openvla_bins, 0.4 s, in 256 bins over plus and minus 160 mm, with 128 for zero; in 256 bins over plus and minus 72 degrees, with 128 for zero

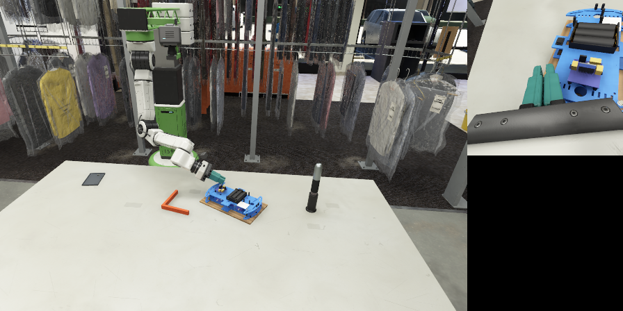R -56 118 1380, 88 46 10, -14 45 -88, 6. Base. Camera 810, 2 -89 -46

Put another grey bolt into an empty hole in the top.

127 129 129 126 133 119 1 128 128 128
